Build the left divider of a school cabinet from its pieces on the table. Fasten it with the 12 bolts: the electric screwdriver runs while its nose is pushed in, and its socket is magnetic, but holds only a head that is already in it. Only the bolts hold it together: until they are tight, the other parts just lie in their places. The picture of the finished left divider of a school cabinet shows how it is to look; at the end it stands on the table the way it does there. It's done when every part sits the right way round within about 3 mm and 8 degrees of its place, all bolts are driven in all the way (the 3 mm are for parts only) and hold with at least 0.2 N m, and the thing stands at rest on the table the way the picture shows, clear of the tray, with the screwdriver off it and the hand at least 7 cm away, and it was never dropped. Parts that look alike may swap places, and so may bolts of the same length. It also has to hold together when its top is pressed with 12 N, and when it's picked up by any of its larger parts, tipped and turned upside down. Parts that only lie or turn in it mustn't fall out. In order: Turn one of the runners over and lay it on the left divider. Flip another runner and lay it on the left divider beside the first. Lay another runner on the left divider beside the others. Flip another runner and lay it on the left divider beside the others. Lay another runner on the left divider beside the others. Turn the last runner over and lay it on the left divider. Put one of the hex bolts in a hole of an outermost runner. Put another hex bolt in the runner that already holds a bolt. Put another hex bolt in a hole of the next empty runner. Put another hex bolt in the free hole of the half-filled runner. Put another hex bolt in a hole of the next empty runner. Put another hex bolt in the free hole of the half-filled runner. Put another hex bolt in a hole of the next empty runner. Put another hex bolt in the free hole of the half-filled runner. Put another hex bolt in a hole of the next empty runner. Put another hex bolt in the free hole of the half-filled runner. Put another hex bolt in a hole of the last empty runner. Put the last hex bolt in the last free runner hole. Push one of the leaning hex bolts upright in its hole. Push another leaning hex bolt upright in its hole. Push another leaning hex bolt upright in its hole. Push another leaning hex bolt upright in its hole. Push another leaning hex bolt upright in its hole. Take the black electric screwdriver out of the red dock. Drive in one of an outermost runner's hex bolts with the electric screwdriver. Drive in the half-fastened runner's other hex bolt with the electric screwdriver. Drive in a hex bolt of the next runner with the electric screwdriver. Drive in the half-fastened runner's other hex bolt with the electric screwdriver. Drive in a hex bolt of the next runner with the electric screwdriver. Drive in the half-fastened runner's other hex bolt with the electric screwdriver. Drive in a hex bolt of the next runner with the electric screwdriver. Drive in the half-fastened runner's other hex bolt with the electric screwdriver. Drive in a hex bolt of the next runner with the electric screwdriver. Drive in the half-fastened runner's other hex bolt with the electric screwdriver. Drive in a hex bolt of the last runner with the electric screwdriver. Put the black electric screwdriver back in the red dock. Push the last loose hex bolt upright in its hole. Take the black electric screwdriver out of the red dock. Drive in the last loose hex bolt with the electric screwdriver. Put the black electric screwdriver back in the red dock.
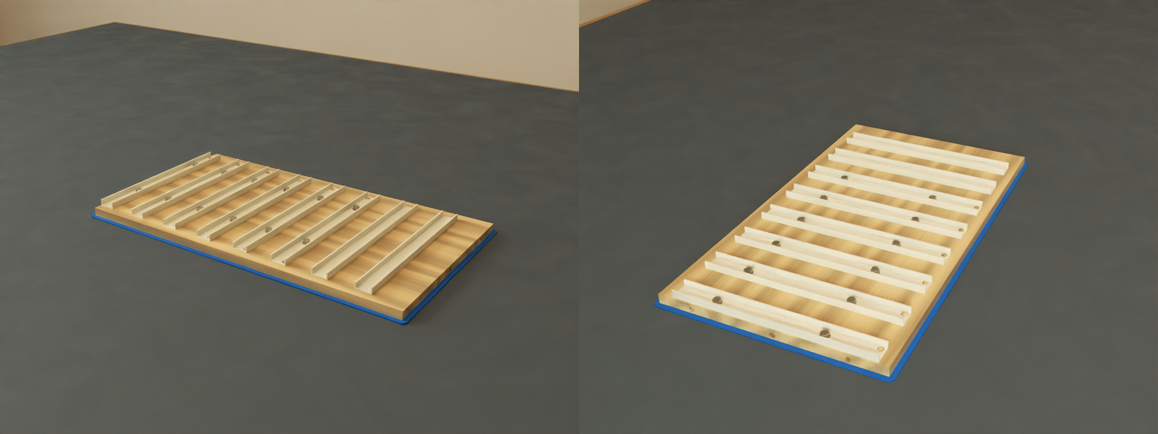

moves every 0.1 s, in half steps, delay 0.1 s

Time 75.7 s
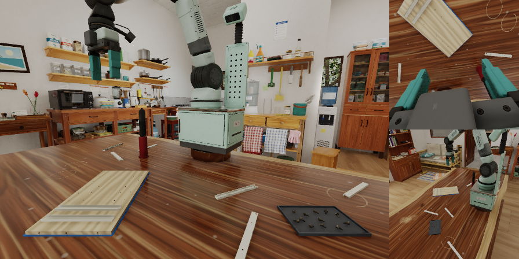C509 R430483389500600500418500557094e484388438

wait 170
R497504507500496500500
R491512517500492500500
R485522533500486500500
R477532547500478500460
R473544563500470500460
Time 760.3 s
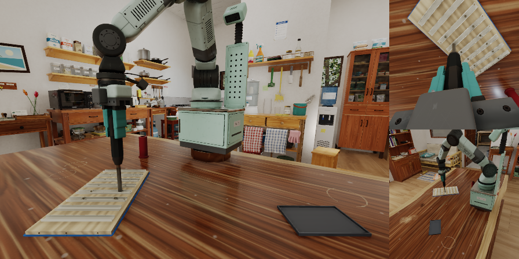C509 R445523365500600501416500555029e497410397

hold
hold
hold
hold
R502508499
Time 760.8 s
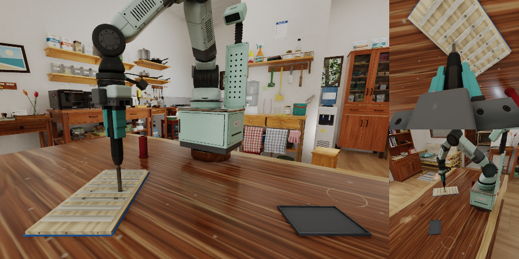C509 R445523365500600501416500555029e497410397

hold
R500508500
hold
hold
hold
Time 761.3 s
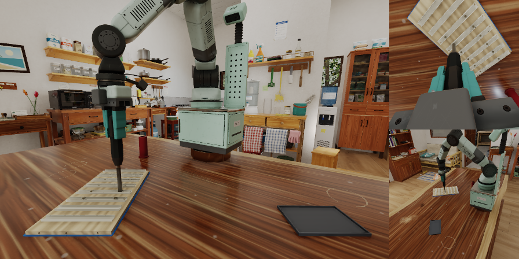C509 R445524365500600501416500555029e497410396

hold
hold
hold
hold
hold
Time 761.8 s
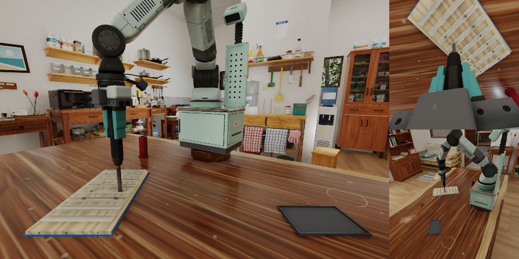C509 R445524365500600501416500555029e497410396

hold
hold
hold
hold
hold
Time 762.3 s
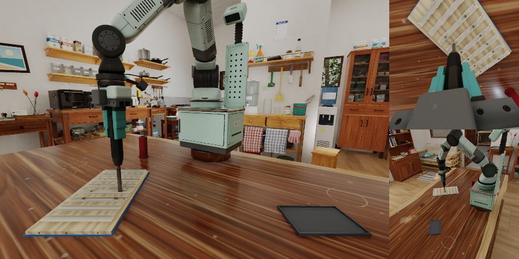C509 R445524365500600501416500555029e497410396

hold
hold
hold
hold
hold
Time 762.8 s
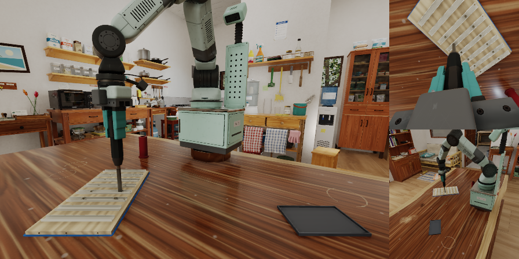C509 R445524365500600501416500555029e497410396

hold
hold
hold
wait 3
R498500501499500498500
R490498503499500494500
